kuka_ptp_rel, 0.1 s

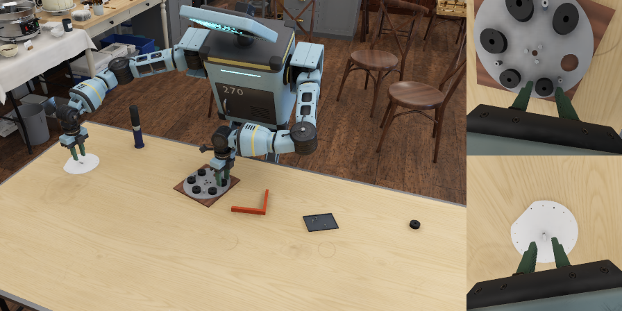R joints 94 66 -85 56 -89 74 -91, 493 -629 47, -1 0 -100, -98 18 1, 30. L joints 94 17 -94 103 -112 85 -16, 404 19 34, 0 0 -100, -97 23 -1, 45. Torso joints 426. Base. Camera 1605 540 1090, -76 -30 -58, -37 93 0

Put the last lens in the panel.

L: PTP_REL {A1 1.14, A2 0.45, A3 0.99, A4 1.41, A5 1.29, A6 1.25, A7 0.75}
